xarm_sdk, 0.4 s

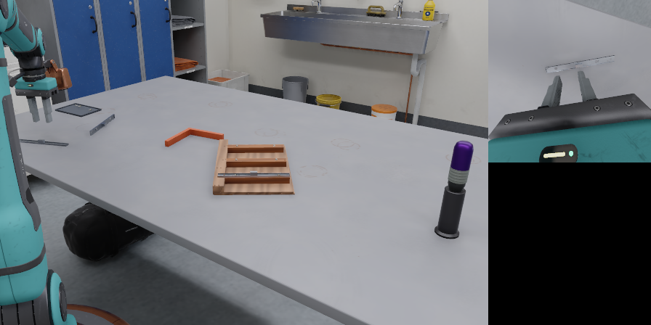R 244 593 87, 0 0 -100, -73 69 0, 32. Base. Camera 40 -858 526, 49 77 -41, 84 -54 -1
arm.set_servo_cartesian([244.3, 593.1, 86.5, -179.7, 0.0, -133.5])
arm.set_gripper_position(246)
base.move(0.0, 0.0, 0.0)

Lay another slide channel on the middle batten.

arm.set_servo_cartesian([242.4, 597.8, 68.1, -180.1, 0.0, -133.6])
